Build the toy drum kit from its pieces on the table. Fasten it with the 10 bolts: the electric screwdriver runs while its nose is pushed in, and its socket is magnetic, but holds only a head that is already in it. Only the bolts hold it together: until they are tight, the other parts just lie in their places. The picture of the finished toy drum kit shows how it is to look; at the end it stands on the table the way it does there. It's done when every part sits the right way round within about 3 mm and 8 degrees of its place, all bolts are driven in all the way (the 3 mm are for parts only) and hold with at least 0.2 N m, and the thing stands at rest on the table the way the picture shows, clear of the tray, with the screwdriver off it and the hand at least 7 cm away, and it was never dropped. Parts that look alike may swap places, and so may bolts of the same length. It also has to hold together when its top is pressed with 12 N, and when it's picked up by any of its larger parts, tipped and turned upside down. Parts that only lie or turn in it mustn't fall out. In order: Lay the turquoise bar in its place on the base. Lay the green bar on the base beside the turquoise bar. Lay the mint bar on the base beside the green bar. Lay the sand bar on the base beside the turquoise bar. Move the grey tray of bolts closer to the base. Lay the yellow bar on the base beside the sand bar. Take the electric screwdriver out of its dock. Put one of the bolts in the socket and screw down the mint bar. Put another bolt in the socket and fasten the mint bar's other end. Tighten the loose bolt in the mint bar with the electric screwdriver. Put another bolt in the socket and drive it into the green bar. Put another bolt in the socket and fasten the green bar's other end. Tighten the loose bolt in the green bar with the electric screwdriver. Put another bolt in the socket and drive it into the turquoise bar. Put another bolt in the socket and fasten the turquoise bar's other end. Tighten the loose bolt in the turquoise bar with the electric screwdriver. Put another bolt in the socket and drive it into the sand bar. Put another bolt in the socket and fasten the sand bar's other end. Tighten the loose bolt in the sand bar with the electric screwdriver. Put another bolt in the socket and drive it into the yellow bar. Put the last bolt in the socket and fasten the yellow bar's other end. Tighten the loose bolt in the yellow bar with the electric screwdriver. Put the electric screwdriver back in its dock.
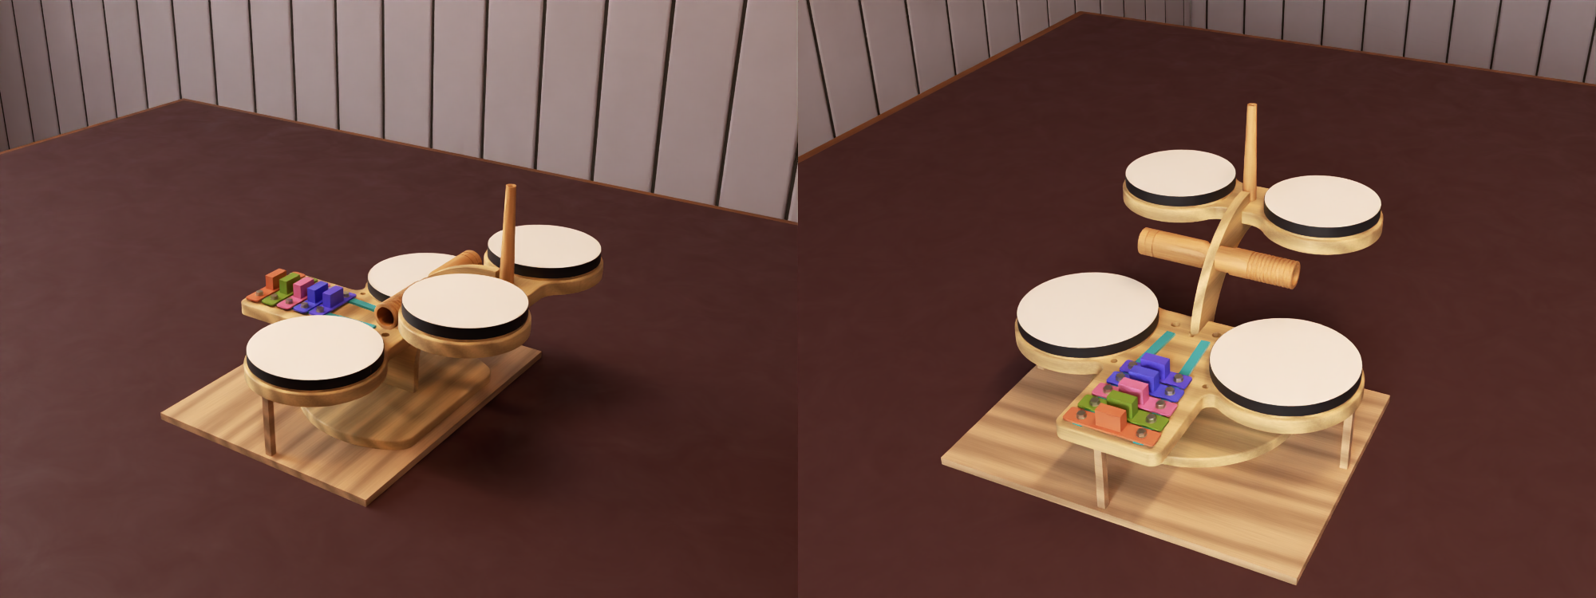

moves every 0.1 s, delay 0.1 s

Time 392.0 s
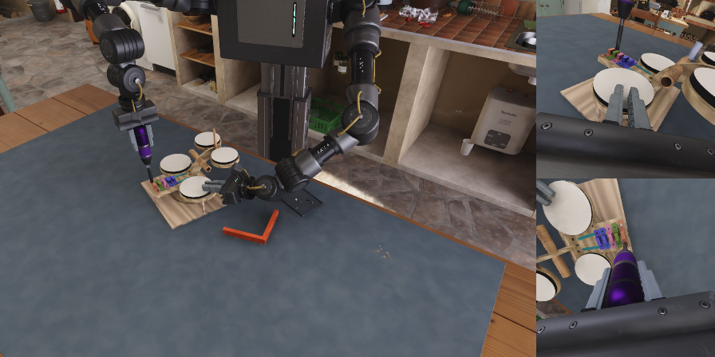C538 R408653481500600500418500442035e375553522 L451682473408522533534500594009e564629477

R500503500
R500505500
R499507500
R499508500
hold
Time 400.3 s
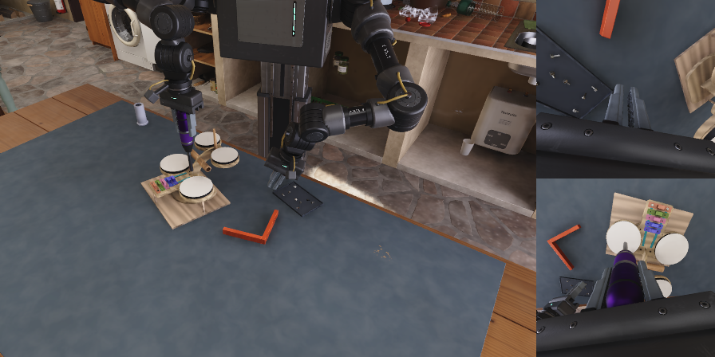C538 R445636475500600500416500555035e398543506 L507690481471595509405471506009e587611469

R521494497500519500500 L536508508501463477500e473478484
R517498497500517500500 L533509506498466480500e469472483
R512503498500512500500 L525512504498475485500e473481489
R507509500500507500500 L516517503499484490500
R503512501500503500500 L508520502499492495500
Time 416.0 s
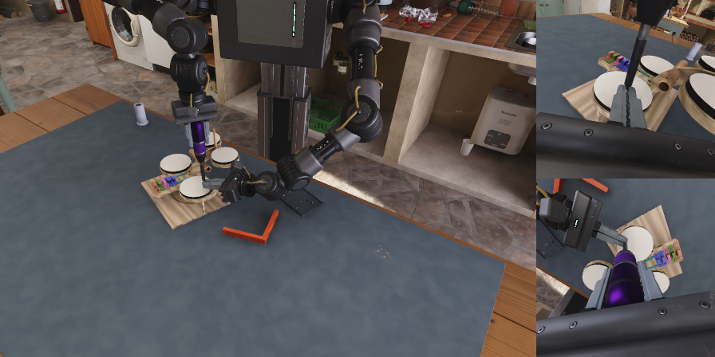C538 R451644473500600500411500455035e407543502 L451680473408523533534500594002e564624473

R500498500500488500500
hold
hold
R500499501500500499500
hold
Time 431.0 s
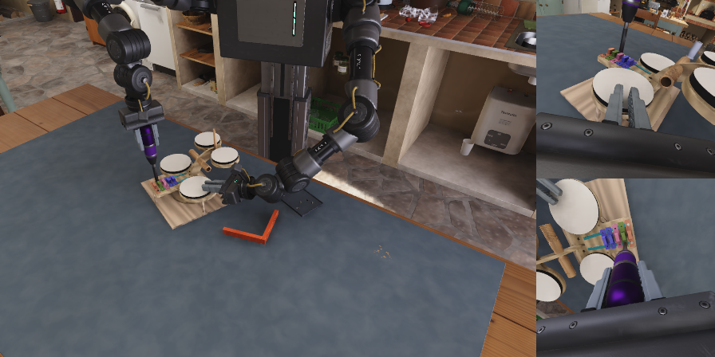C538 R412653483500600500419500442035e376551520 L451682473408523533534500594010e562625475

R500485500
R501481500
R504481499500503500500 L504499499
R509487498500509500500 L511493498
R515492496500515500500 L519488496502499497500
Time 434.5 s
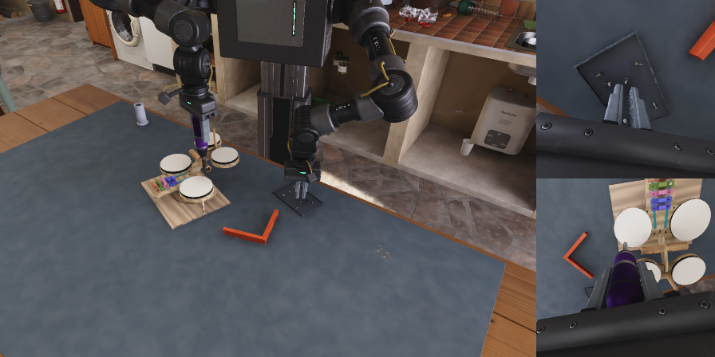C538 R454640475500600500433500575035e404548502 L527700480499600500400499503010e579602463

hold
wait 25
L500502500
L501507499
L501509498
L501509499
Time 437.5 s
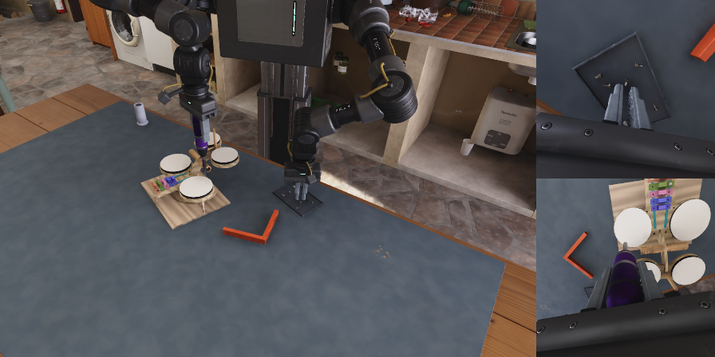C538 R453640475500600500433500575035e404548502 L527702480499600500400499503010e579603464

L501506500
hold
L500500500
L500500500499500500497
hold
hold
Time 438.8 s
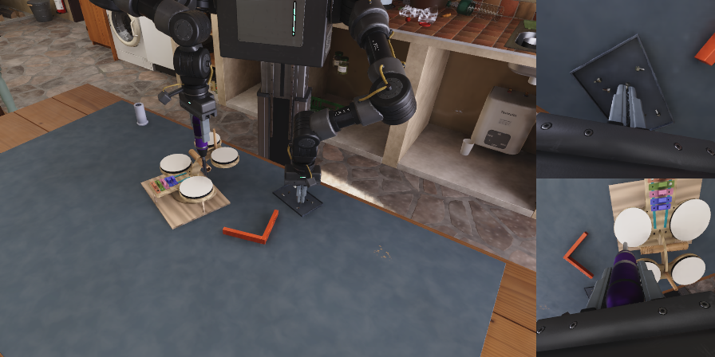C538 R454640475500600500433500575035e404548502 L527704480500600500400500503002e578604464

hold
L501500500
hold
hold
L500500500500499500490
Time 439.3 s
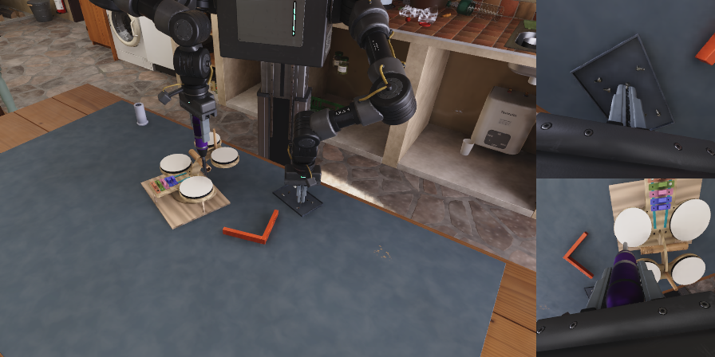C538 R454640475500600500433500575035e404548502 L527704480500600500400500503003e579604464

L499493500500500500500
L498484501500501501500
L491478499501507505500
L481480499503515510500
L468483496504524517500
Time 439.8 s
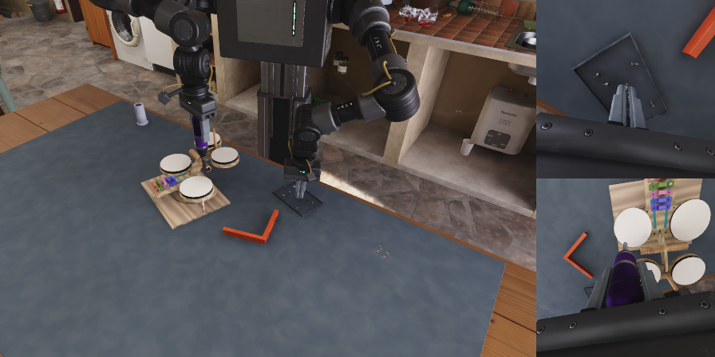C538 R453640475500600500433500575035e404548502 L525698480495600501401495509002e580601463

L460487494503531522500e518496501
L455489493500534526500
L453490495498535529500
L453490495495533530500
L452489494492532531500
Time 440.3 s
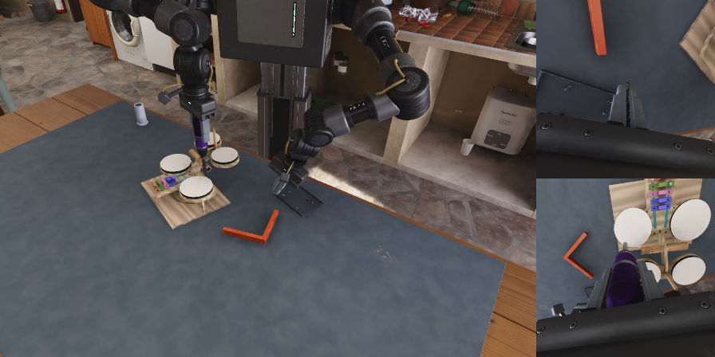C538 R454640475500600500433500575035e404548502 L502691477457589516434457562002e588601464

L452488493489530532500e500513505
L452488493487528533500
L454488493484525534500
L455488493482523534500
L456487493480521535500
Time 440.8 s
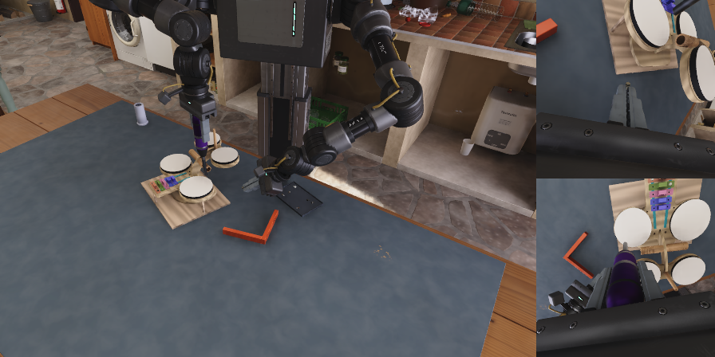C538 R453640475500600500433500575035e404548502 L478685473424560527498457590002e584609467

L457485493479518535500
L461487495480514533500
L464489498482510528500
L470494501487506520500
L474498504492503512500
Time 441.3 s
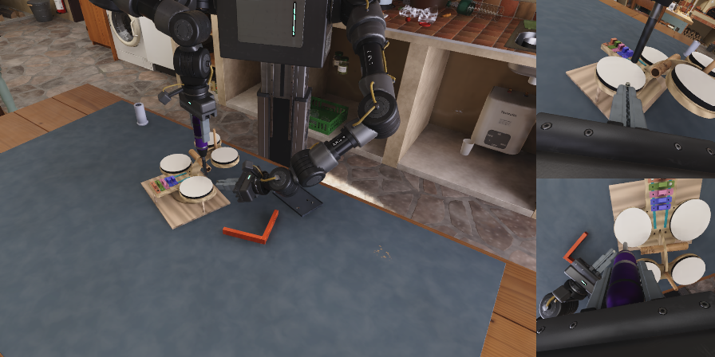C538 R453640475500600500433500575035e404548502 L461679471410528532532493595002e574619470

L478501505
L480503506499500502500
L486502503
L494501502
hold
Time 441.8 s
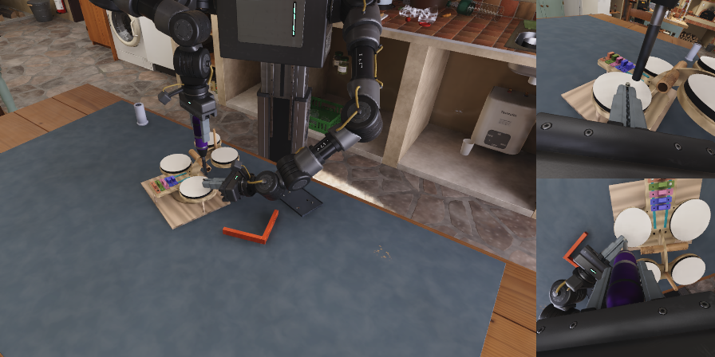C538 R453640475500600500433500575035e404548502 L451680473408523533534500594002e564624474

hold
hold
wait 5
R500500500
R498502499
R497504497
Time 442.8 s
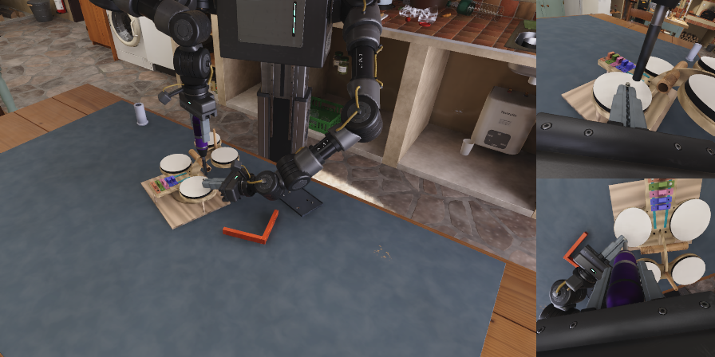C538 R453641475500600500433500575035e404549502 L451680473408523533533500594002e564624474

R496504497
R497503498
R499502499 L500499500
R500502500
R500502500
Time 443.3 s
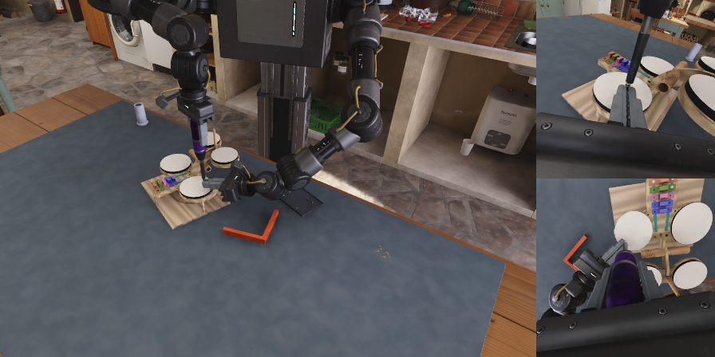C538 R452643473500600500434500575035e403550502 L451680473408523533533500594002e564624473

R500501500500497500500e501498500
R500500499500488500500
R500499500500479500500
R500499500500475499500
R500499501500474499500 L500500501
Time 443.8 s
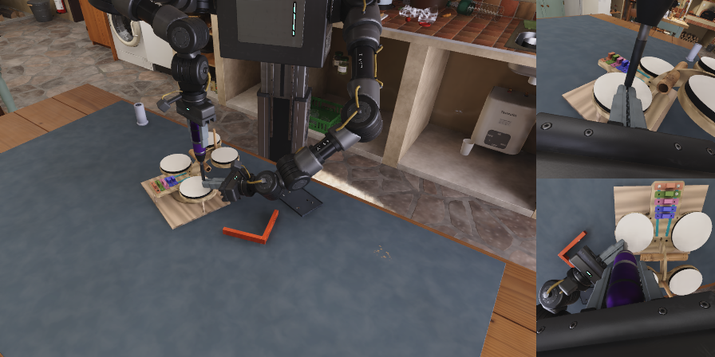C538 R452644473500600500420500560035e404549502 L451680473408523533533500594002e564624474

R500499501499474499500
R500499501499474500500e502493501
R500499500500474500500
R500499500500474500500
R500499501499474499500
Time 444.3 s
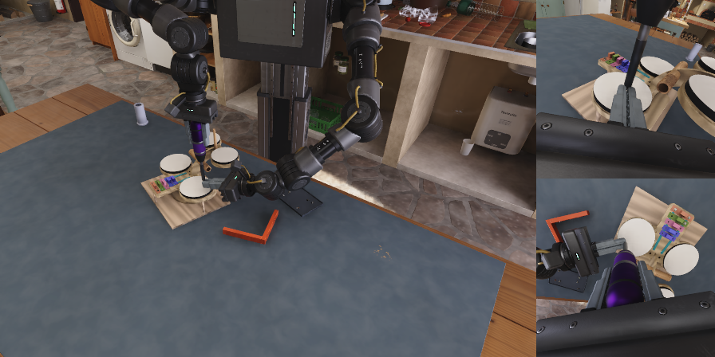C538 R452644473500600500403500523035e405547502 L451680473408523532533500594002e564624474

R499499501499475499500
R499499500500474500500
R500499500500474500500
R500499499500474500500e504493500
R501499500499474500500
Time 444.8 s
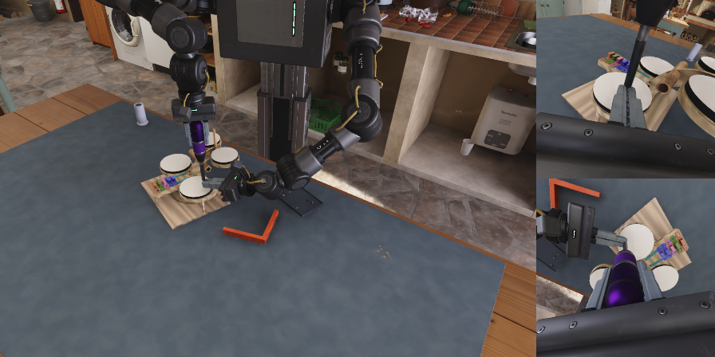C538 R451644473500600500404500473035e405545502 L451680473408523533533500594002e564624474

R500499500499474500500
R500499501499477500500
R500499500500487500500
R500499500500495500500
hold
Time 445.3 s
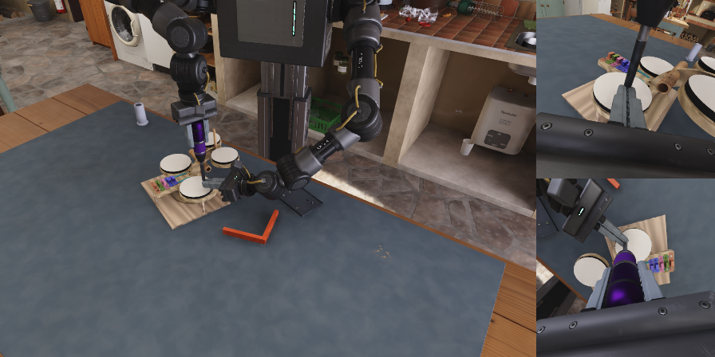C538 R451644473500600500419500442035e407543502 L451680473408523533533500594002e564624474

hold
R500499500
hold
hold
hold
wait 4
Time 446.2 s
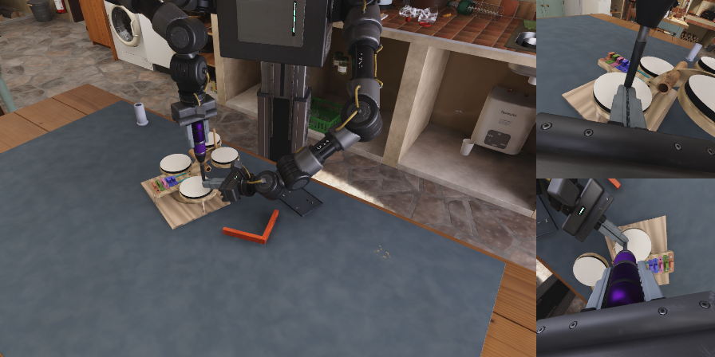C538 R451644473500600500419500442035e406544502 L451680473408523533533500594001e564624474

hold
hold
hold
hold
hold
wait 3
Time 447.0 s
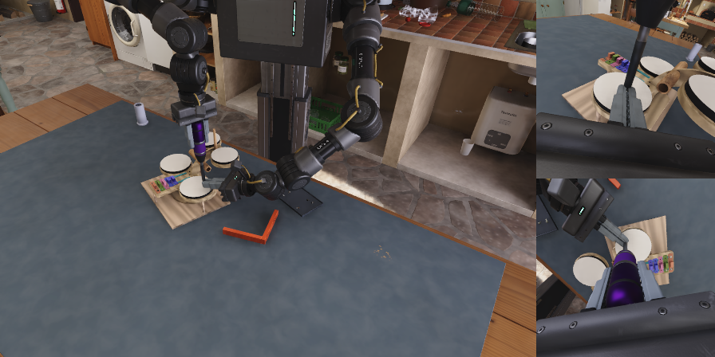C538 R451644473500600500419500442035e406544502 L451680473408523533533500594002e564624474

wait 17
L500500501500500500514
L500500501500500500508
hold
hold
hold
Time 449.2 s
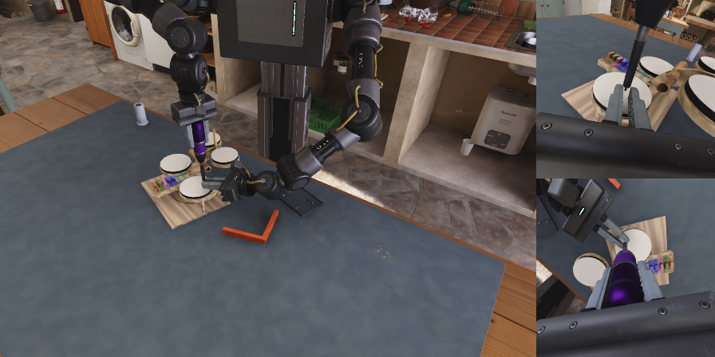C538 R451644473500600500419500442035e406544502 L451680473408523533533500594010e564624474

R500494500
R499489501
R493487501
R484491502
R473497503 L500501500
R466501504 L499503500
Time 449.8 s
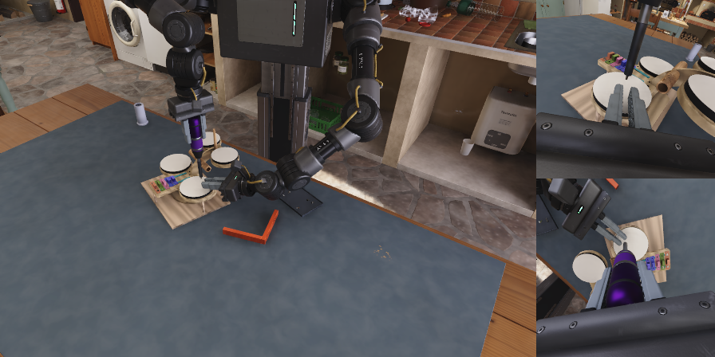C538 R447640474500600500419500442035e401541505 L451680473408523533533500594010e564624474

R462502504e475499515 L499504500
R461503504 L500504500
R465504503 L502503500
R469505503 L501503501
R472507502 L501504500
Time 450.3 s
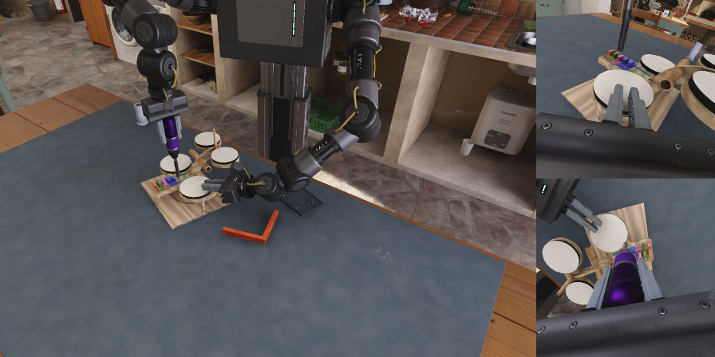C538 R429643475500600500419500442035e389542513 L451682473408523533533500594010e563625474

R474509502 L500504500
R478510502
R481509501e486513507
R487505501
hold
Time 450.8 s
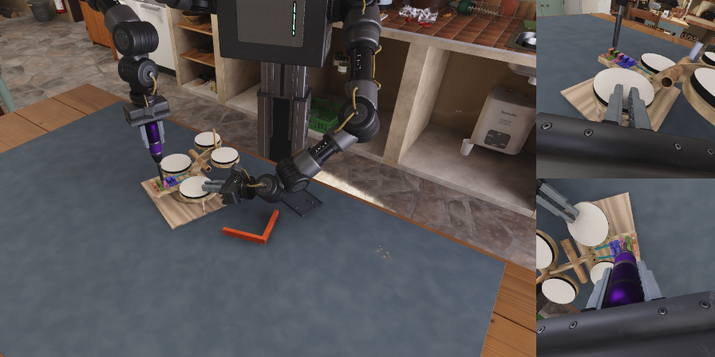C538 R417648476500600500419500442035e382547516 L451682473408522533533500594010e563626475

hold
hold
R501499500
hold
hold
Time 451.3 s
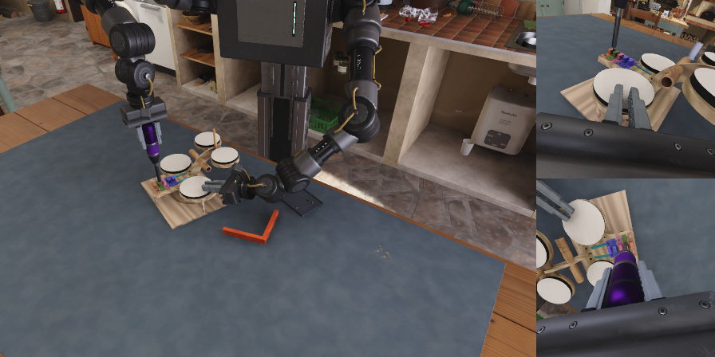C538 R416648476500600500419500442035e382547517 L451682473408522533533500594010e563626475

hold
hold
hold
hold
hold
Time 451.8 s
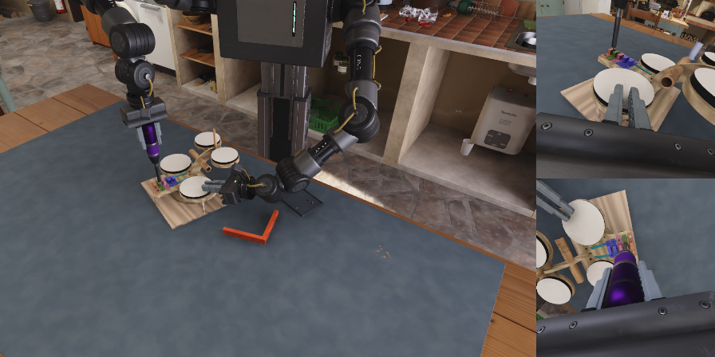C538 R416648476500600500419500442035e382547517 L451682473408522533533500594010e563626475

hold
R502501497 L501502500
R504505494
R505507495 L501503500
R503507497
R501504499
R500503501
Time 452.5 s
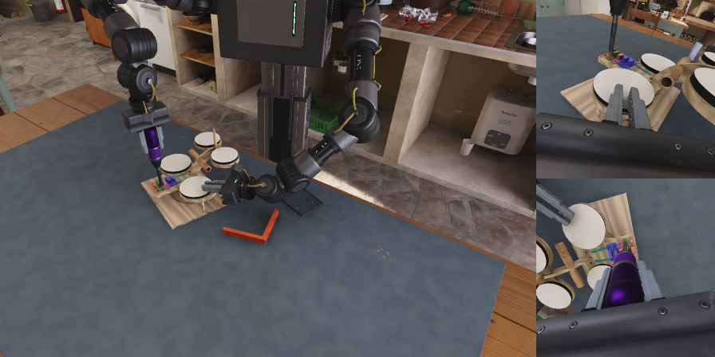C538 R418651474500600500419500442035e383549515 L451682473408522533534500594010e563626475

R499502501
R499502501
R500501500
hold
hold
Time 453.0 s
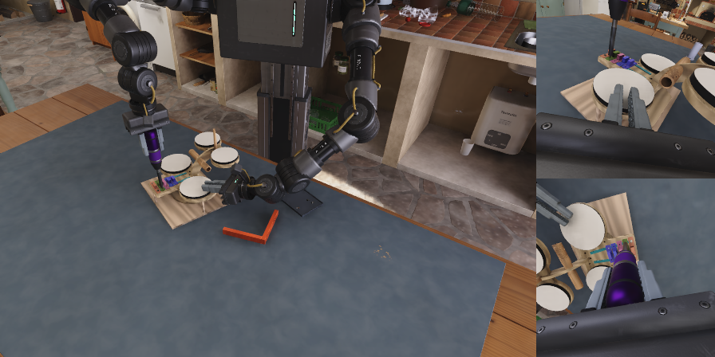C538 R418652474500600500419500442035e383551514 L451682473408522533534500594010e563626475

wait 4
R500499500
R500500500
R500501500
R500501500
R500501500
hold
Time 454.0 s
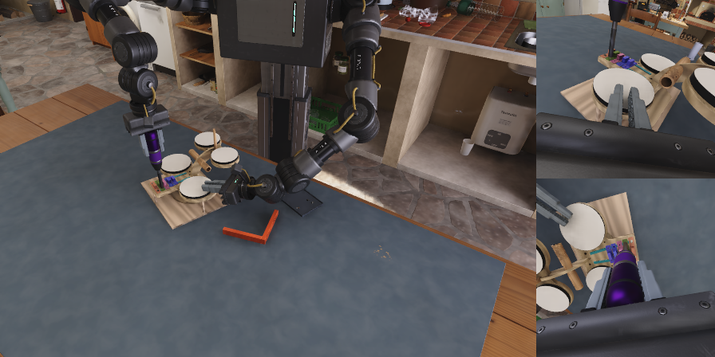C538 R418653475500600500419500442035e383551514 L451682473408522533533500594010e563626475

hold
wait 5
R500501500
R500503500
R500505500
R500507500
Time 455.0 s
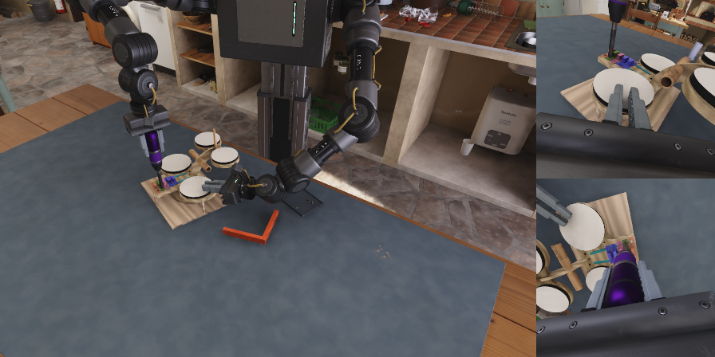C538 R418653475500600499419500442035e383552514 L451682473408522533533500594010e562626475

R500507500
hold
hold
hold
hold
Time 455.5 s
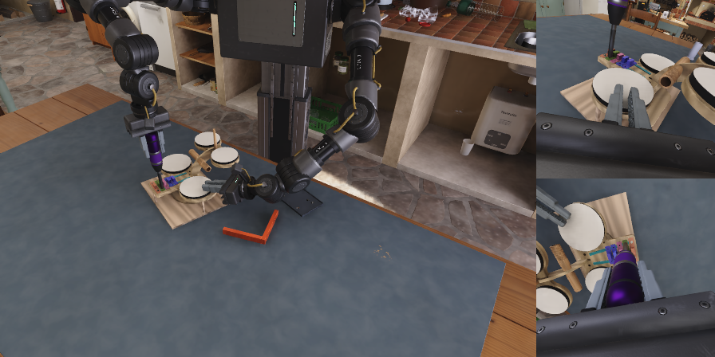C538 R418654475500600499419499442035e383552514 L451682473408522533533500594010e562626475

hold
hold
hold
hold
hold
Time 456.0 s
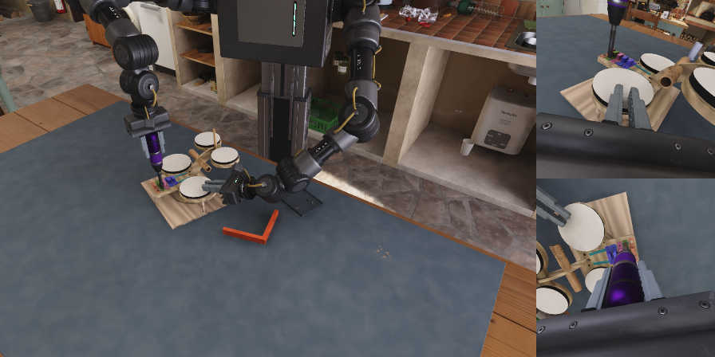C538 R418654475500600499419499442035e383552514 L451682473408522533534500594010e562626475

hold
hold
hold
hold
hold
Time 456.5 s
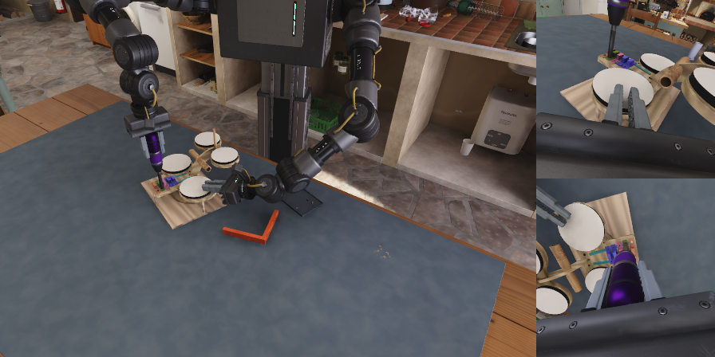C538 R418654475500600499419499442035e383552514 L451682473408522533534500594010e563626475

hold
hold
hold
hold
hold
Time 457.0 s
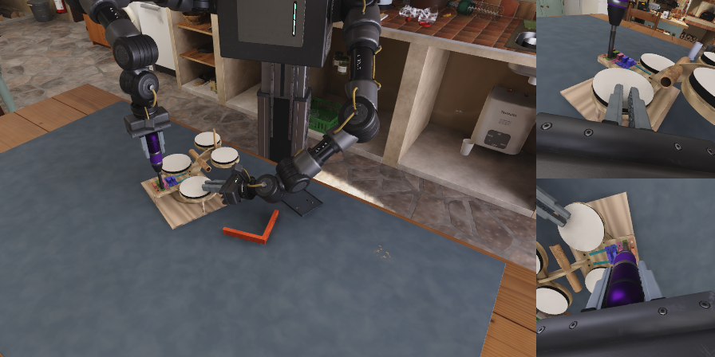C538 R418655475500600499419499442035e383552514 L451682473408522533534500594010e563626475

hold
hold
hold
hold
hold
